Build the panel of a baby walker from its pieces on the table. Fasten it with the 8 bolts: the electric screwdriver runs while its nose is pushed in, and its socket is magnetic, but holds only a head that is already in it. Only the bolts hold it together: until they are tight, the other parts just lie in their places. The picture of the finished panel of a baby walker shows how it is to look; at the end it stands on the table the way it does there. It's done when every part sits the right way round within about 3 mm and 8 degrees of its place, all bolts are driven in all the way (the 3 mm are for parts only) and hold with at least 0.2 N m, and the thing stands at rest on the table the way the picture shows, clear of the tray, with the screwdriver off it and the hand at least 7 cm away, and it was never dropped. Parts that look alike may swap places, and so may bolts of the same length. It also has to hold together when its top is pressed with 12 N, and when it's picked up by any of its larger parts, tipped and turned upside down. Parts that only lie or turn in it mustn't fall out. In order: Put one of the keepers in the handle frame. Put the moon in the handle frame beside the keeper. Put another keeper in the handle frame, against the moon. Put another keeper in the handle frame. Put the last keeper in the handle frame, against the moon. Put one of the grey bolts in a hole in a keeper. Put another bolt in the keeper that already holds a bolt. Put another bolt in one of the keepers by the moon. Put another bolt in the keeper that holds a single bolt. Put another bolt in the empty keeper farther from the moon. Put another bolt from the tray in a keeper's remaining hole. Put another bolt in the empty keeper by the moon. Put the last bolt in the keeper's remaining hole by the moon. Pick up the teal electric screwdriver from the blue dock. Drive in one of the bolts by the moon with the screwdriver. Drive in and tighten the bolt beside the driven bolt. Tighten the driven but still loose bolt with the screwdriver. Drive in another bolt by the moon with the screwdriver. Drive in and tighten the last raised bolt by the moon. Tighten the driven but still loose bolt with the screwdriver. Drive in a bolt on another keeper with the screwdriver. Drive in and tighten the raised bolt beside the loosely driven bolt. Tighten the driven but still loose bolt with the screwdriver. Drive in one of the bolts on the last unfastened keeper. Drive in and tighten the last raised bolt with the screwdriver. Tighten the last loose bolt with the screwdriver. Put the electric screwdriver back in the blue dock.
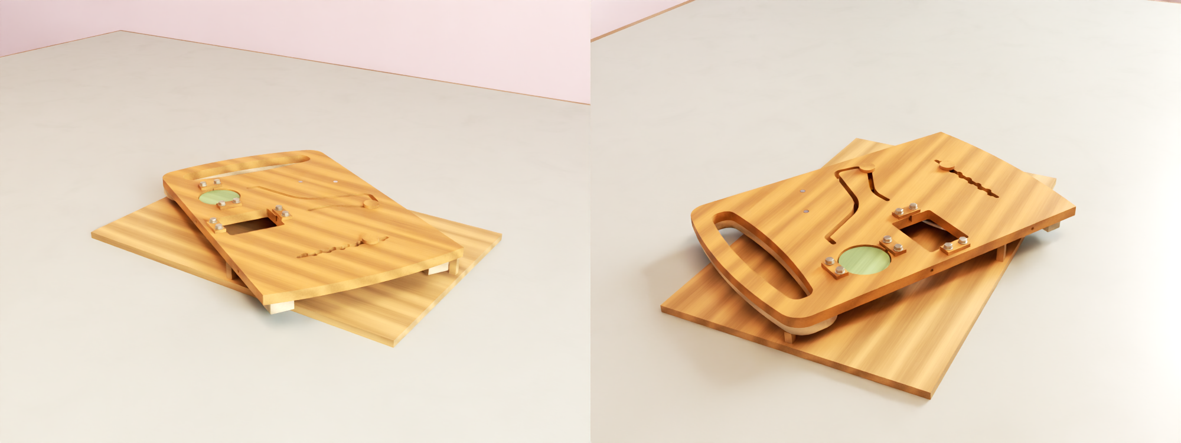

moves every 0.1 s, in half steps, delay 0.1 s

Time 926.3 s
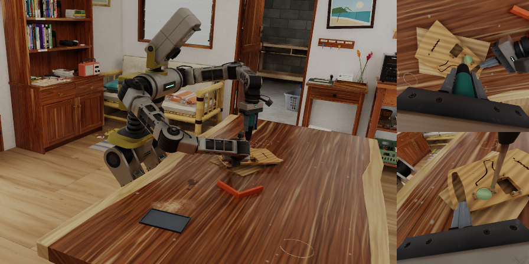C518 R546652631489558581599500513000e482609571 L564618642501600500425500434032e552562714

hold
hold
hold
hold
hold
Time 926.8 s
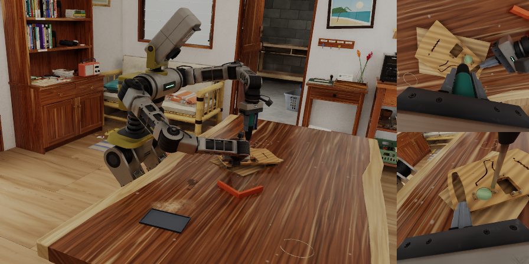C518 R546652631489558581599500513000e482609571 L564618642501600500425500434032e552562714

hold
hold
hold
hold
hold
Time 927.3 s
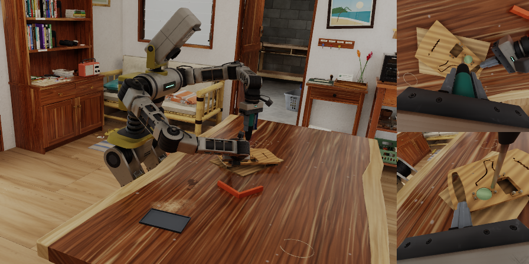C518 R546652631489558581599500513000e482609571 L564618642501600500425500434032e552562714

hold
L500512500
L500516500
L502516499
L502514499
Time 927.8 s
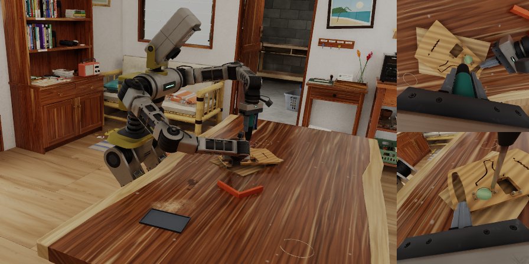C518 R546652631489558581599500513000e482609571 L564618642501600499425500434032e552563714

hold
hold
hold
hold
hold
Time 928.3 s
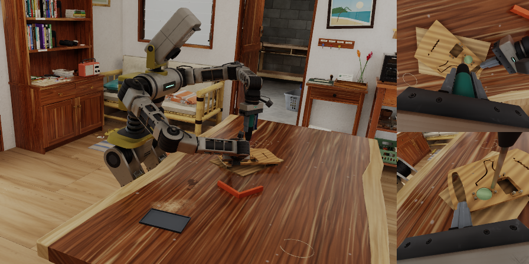C518 R546652631489558581599500513000e482609571 L565619642500600500425500434032e552563713

hold
hold
hold
hold
hold
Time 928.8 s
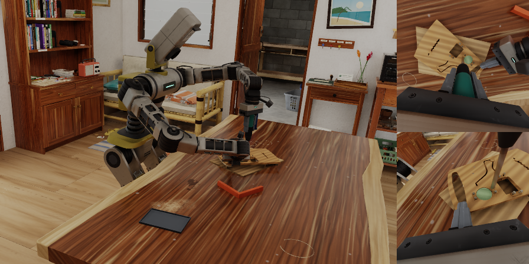C518 R546652631489558581599500513000e482609571 L565619642500600500426500433032e552563713

hold
hold
hold
hold
hold
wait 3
